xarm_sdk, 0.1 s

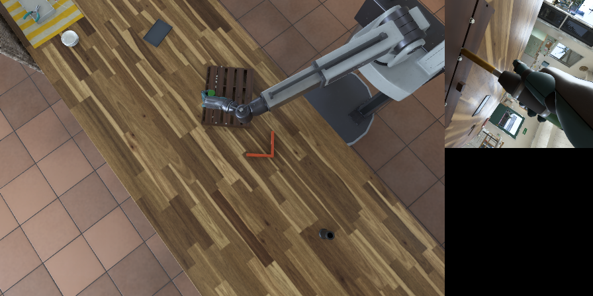R 741 -361 164, -34 -90 -27, 94 -32 -11, 0, tips 64 97 78, 21 44 88, 5 34 82, -11 34 77, -28 41 74. Base. Camera 1005 122 1434, -11 -17 -98, -79 61 -2
arm.set_servo_cartesian([740.8, -361.3, 164.1, -157.0, 73.2, 93.2])
arm.set_gripper_position(0)
arm.move_thumb(64.0, 96.9, 78.3)
arm.move_index(21.3, 43.7, 87.5)
arm.move_middle(4.9, 34.5, 81.7)
arm.move_ring(-11.2, 34.0, 77.3)
arm.move_little(-27.6, 41.3, 73.5)
base.move(0.0, 0.0, 0.0)

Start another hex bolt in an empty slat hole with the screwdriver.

arm.set_servo_cartesian([740.3, -361.1, 164.3, -156.8, 73.3, 93.4])
arm.move_thumb(64.9, 95.5, 79.4)
arm.move_index(21.3, 41.4, 81.7)
arm.move_middle(5.0, 33.7, 73.9)
arm.move_ring(-11.4, 33.7, 71.9)
arm.move_little(-27.4, 40.5, 71.6)
